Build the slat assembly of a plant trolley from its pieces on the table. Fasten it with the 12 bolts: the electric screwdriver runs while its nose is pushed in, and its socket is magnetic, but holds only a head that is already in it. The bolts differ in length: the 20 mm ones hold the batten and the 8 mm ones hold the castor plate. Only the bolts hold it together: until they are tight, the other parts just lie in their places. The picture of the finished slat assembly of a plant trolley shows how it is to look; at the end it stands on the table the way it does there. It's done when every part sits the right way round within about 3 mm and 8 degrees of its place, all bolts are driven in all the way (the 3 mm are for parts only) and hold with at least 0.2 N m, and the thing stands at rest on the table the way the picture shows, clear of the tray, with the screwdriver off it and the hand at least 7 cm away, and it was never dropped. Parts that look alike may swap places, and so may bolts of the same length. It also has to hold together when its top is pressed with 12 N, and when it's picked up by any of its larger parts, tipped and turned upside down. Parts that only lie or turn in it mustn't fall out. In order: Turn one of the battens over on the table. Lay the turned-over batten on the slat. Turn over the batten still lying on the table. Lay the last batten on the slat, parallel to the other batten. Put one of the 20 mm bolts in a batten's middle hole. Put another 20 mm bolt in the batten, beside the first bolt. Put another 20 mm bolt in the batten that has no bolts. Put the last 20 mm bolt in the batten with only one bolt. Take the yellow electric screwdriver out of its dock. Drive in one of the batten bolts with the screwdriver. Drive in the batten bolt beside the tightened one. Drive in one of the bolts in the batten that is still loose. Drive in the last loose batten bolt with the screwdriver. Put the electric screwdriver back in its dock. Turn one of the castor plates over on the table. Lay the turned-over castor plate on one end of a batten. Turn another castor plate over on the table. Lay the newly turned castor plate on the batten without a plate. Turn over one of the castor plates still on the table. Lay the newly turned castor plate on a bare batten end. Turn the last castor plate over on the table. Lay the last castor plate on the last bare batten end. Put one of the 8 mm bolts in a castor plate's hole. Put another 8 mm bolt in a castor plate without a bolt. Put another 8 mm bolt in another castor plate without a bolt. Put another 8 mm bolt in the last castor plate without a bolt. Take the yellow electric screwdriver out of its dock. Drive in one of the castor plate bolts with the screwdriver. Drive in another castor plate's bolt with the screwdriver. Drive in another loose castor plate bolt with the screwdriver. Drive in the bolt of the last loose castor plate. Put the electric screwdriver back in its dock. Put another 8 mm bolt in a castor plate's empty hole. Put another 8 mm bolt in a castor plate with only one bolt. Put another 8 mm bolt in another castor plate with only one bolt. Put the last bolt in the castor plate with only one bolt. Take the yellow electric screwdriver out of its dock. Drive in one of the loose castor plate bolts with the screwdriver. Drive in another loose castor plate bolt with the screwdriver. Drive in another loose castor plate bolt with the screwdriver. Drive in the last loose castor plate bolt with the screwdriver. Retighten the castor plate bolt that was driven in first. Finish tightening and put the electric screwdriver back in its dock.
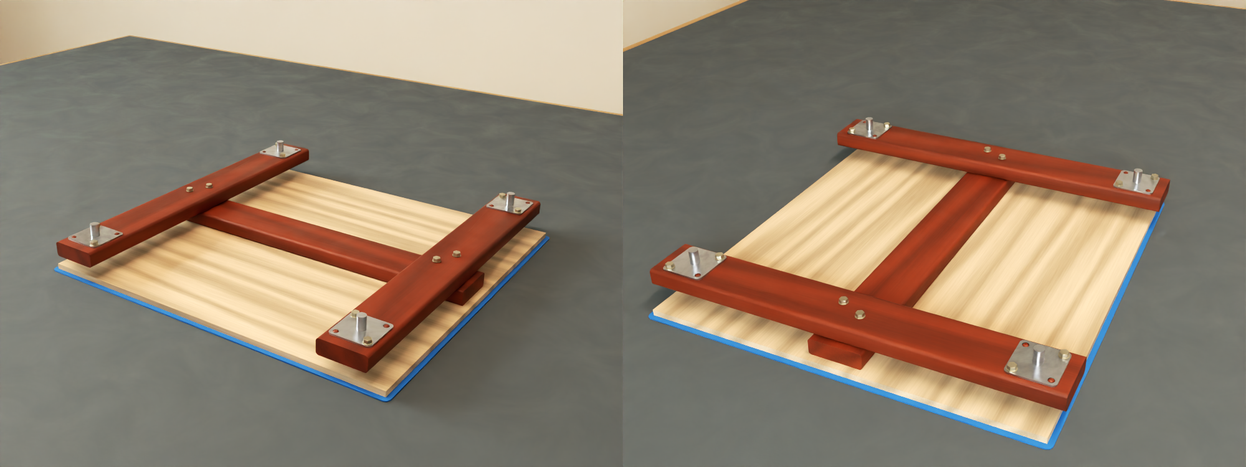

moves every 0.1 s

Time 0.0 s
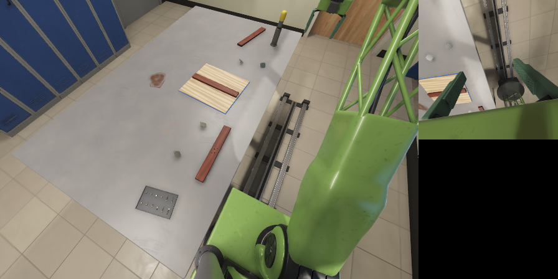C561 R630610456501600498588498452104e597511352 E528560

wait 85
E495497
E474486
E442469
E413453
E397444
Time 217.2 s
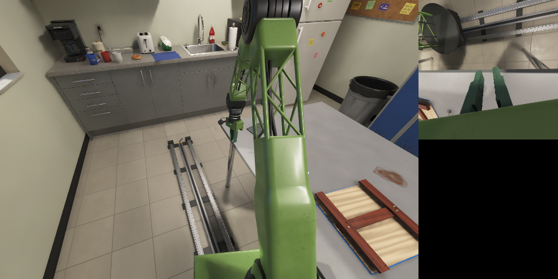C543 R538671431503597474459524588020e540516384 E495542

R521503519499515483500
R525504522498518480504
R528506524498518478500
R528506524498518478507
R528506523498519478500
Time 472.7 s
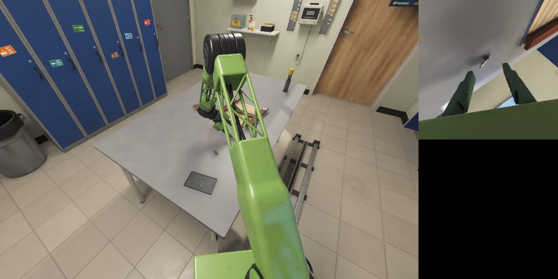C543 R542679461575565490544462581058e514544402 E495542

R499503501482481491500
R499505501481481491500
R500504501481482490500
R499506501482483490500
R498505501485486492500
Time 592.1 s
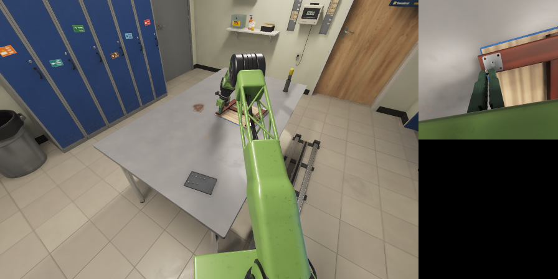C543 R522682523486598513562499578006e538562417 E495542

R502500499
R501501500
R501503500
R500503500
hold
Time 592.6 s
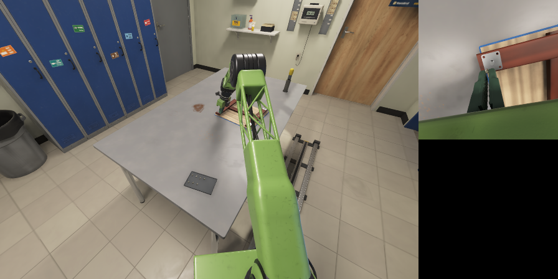C543 R522682523486598513562499578006e539563417 E495542

R500501500
hold
hold
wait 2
R500501500
R500502500
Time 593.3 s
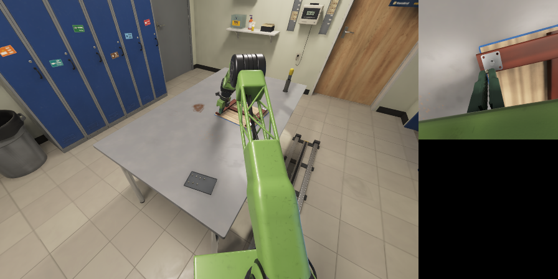C543 R522683523486598513562499578006e539563417 E495542

R500503500
R500503500
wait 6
R500502500
R500500499
R500499499
R500498500
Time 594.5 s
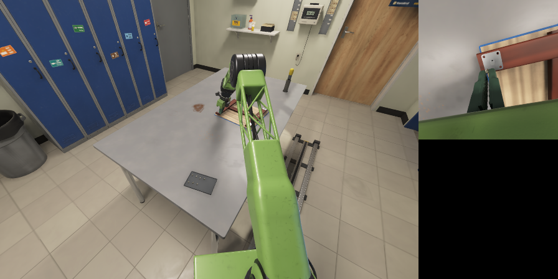C543 R522683523486598513562499578006e539562417 E495542

hold
R500501500
hold
R500503500
hold
R500502500
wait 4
R500501500
R500499500
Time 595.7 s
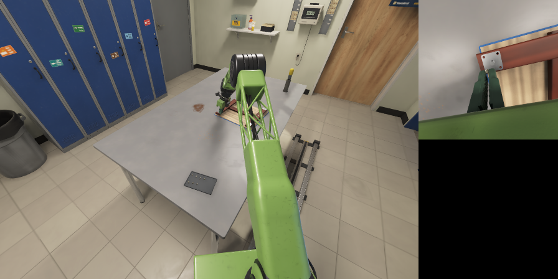C543 R522683523486598513562499578006e539563417 E495542

R500498500
hold
R499500500
R499501500
R500502501
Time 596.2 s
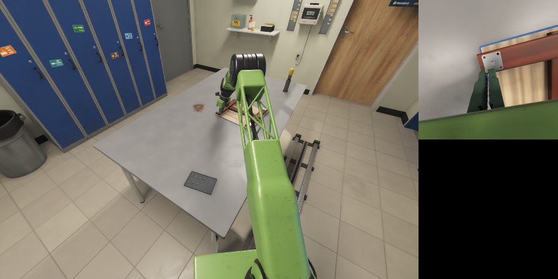C543 R522683523486598513562499578006e539562417 E495542

R501503501
R500503500
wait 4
R500502500
R500500500
R500499500
hold
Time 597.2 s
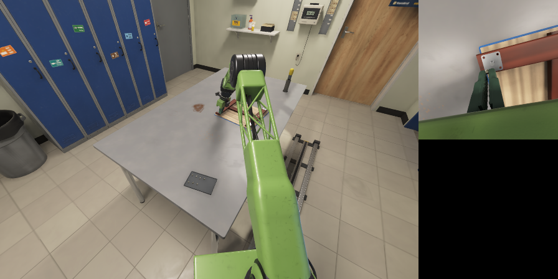C543 R522683523486598513562499578006e539563417 E495542

hold
R499500499
R499501499
R500502500
R501503500
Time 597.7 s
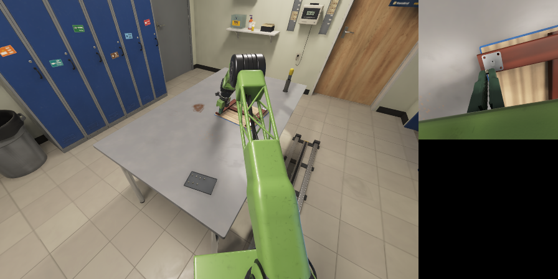C543 R522683523486598513562499578006e538563417 E495542

R500503500
hold
hold
hold
hold
R500502500
R500501500
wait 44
R500501500500500500514
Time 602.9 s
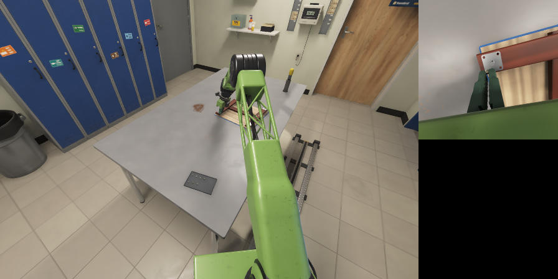C543 R522683523486598513562499578006e539563417 E495542

R500501500500500500505
hold
R500499501
R500494500
R499487497499501500500
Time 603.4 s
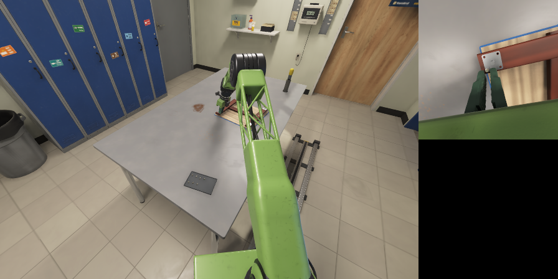C543 R522682522486598513562499578011e539562417 E495542

R498481492498502500500
R496481478494505499500
R493487462490509498504
R491490453487511498500
R491490450486512498500
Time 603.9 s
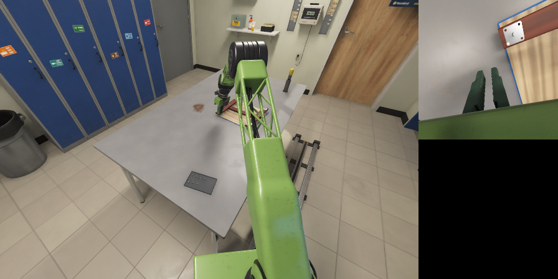C543 R519673505489599499573509567015e536551410 E495542

R490493449486512497503
R488494448485512497505
R489496448485512498500
R490498447485512498500
R489497447485512497500
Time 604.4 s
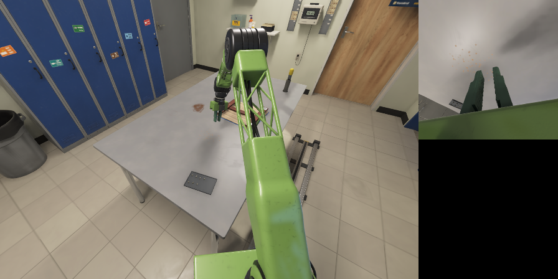C543 R513671476491596475587520545020e531540403 E495542

R488497447485512497504
R488499448485512498500
R489500449486512498503
R488501449486512498500
R488502449485512498500
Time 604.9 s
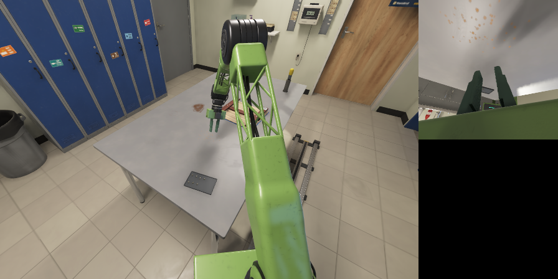C543 R506671448487588454596523518026e528534398 E495542

R488502449485512498500
R487502449485512497503
R487502449485512497500
R486504451486512498500
R487504451486512498500
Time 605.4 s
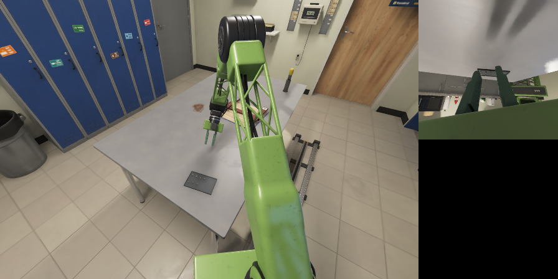C543 R499673421478574436598519489029e525532396 E495542

R487505451486512498500
R487507451486512498500
R488508451486512498500
R488509452486512498500
R487510453486512498500
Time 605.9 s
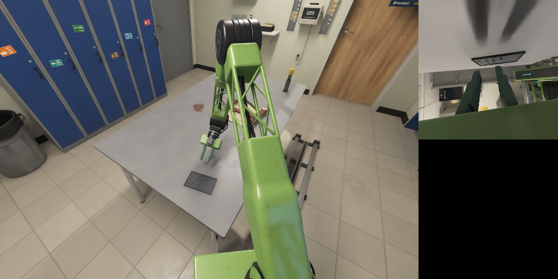C543 R493677394466557425593509464029e524534397 E495542

R487512457487511498500
R489513461488510498500
R492510470491507499500
R494506481494505500500
R497503490497503500500
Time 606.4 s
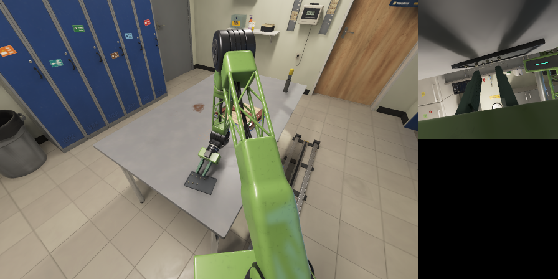C543 R488682378456545422587499450029e521541402 E495542

hold
hold
hold
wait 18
R500502499500499500489
R500505496500495500500
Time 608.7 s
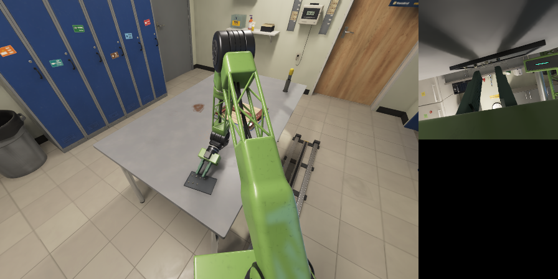C543 R488683377456545422587499450027e521542402 E495542

R499507495500493500486
R499507496500494500500
R500505497500496500500
R500504498
R500504499
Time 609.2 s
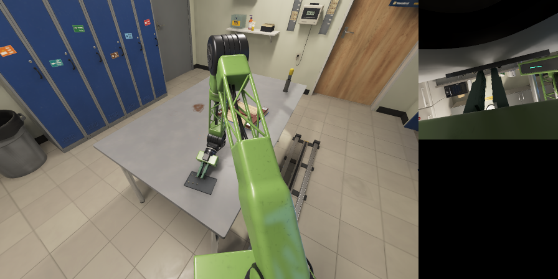C543 R488686375463545418591499459013e517545404 E495542

R500504499
R500503499
hold
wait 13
R500502500500500500493
R500502500500500500493
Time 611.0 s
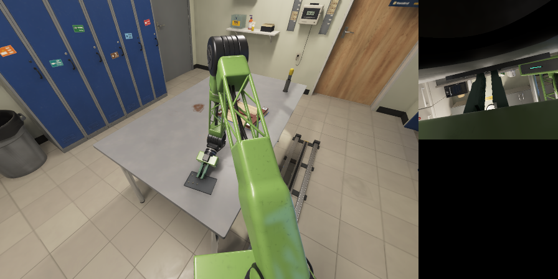C543 R488687375463544418591499459011e517546404 E495542

R499502500501500499489
hold
R499501500500500500500
hold
R500500500
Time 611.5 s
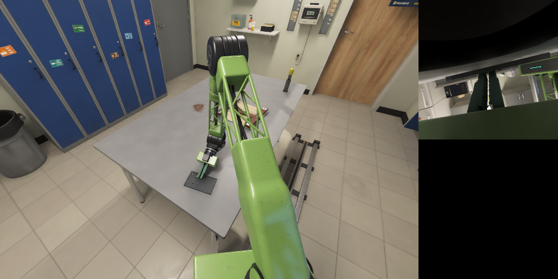C543 R488687375463544418591499459006e517546404 E495542

R500495500
R499490500
R499489499
R500491500
hold
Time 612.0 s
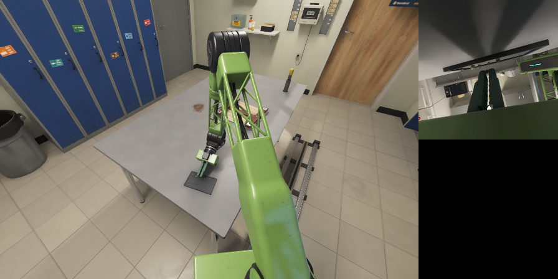C543 R488683375464545418591499459006e517542402 E495542

R500498500
hold
hold
hold
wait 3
R503499503501499500500
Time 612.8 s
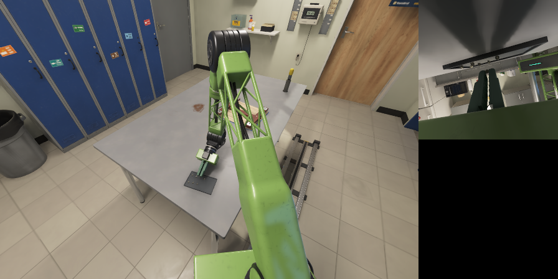C543 R488682375463545418591499459006e517541401 E495542

R509497510504497501500
R515493517507495502500
R521490524509493502500
R526489530511490502500
R530489535513489503500
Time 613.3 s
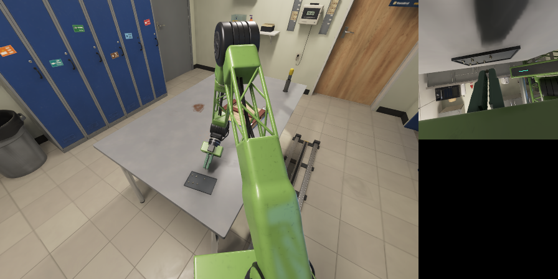C543 R497678386471555422595507470006e523534397 E495542

R530489537514489503500
R530490539514488503500
R530492540514488503500
R531494540514488503500
R532496540515488503500
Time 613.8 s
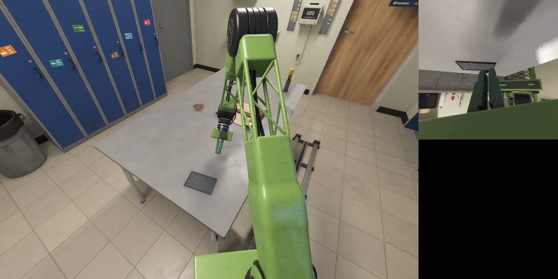C543 R512673405481571432598518492006e533526392 E495542

R531498541515488502500
R531498541515488502500
R530499541515487503500
R530500541515487503500
R530499543515488503500
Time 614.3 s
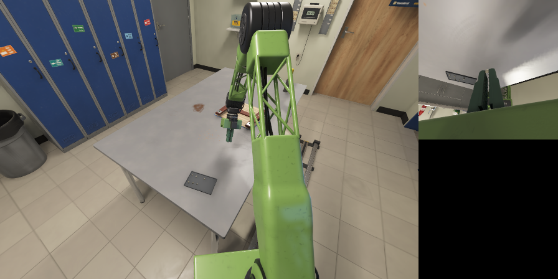C543 R529671427490586450595522520006e542524391 E495542

R529499544515488503500
R530501542515488503500
R530503541515488503500
R530503541515488503500
R529504542515488503500
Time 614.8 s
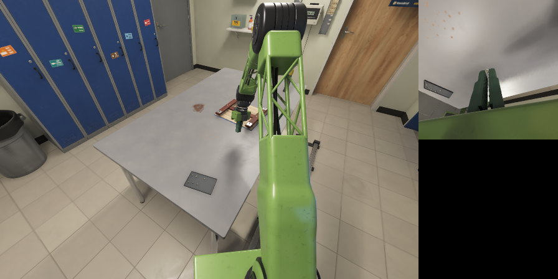C543 R547671452493597476585518550006e551524392 E495542

R530504543515488503500
R530506542515488503500
R529508541515489503500
R527510539514489503500
R525511536513489503500
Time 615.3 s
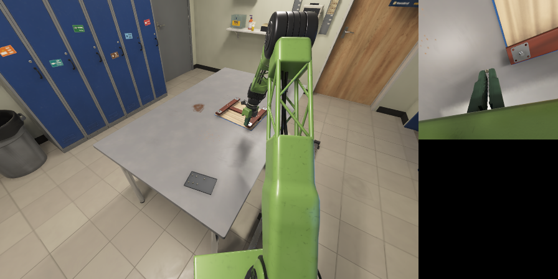C543 R562674473490599499572508569006e563530396 E495542

R520509531512491503500
R515508522509494502500
R509505513506497501500
R504502506
hold
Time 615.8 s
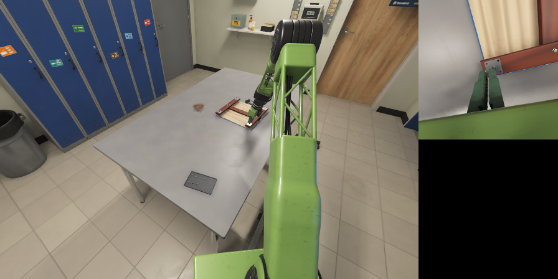C543 R571678485485598513563499578006e569534398 E495542

R499501500
hold
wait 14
R501501499
R503504497
R505506496
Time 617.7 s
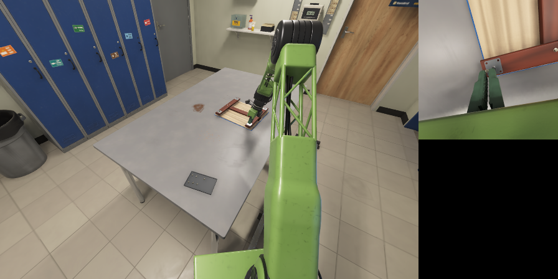C543 R571678485485598513563499578006e569535398 E495542

R506507496500499500500
R505506497
R502505498
R500505499
R500505500
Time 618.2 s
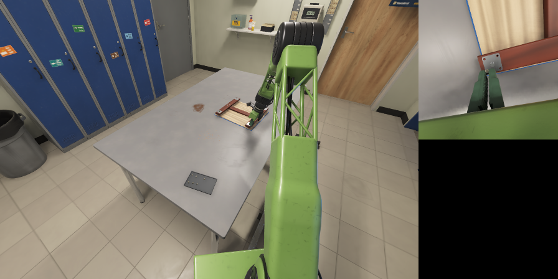C543 R573682483485598513562499578006e571536399 E495542

R500504500
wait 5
R500501500
R500500500
R501499499
R502499498
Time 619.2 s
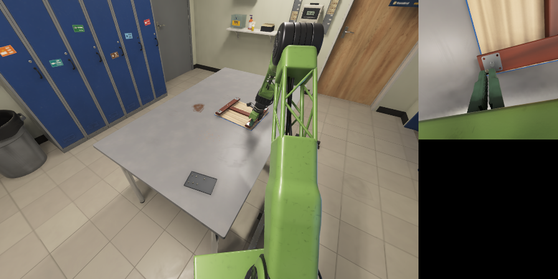C543 R573682483485598513562499578006e571536399 E495542

hold
R500501499
R500502499
R500502500
R500502500
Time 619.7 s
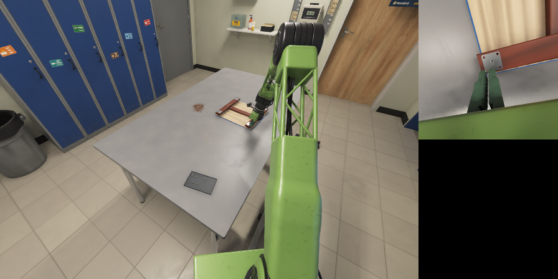C543 R574683483485598513562499578006e571536399 E495542

hold
hold
hold
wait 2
R500501500
hold
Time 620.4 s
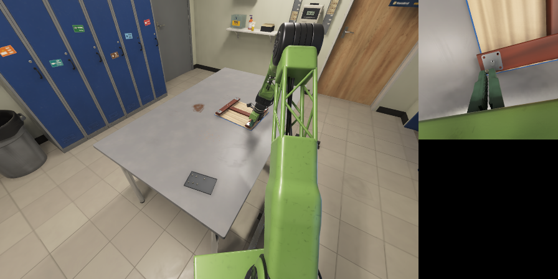C543 R574683483485598513562499578006e571536399 E495542

R500502501
R500503501
hold
hold
hold
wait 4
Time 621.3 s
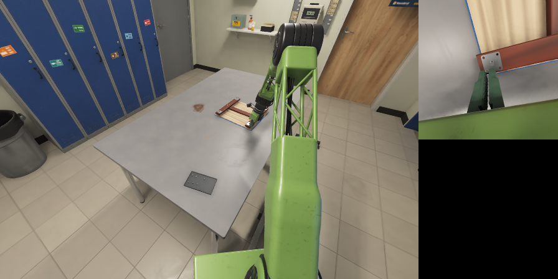C543 R574683483485598513562499578006e571537400 E495542

R500501500
R500499499
R500498499
hold
R499500500
R499501500
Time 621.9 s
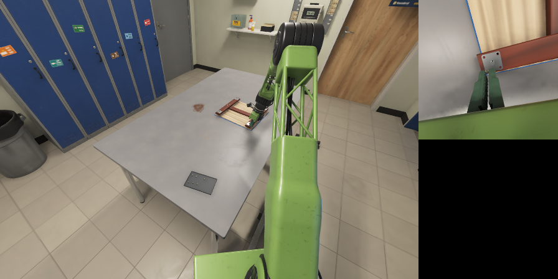C543 R574683483485598513562499578006e571536399 E495542

R500502500
R500504500
hold
hold
hold
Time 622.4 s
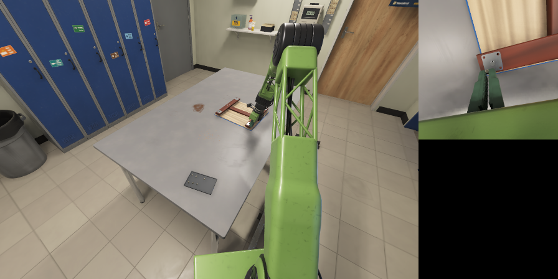C543 R574683483485598513562499578006e571537400 E495542

hold
hold
hold
R500501500
R500499500
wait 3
R500501500
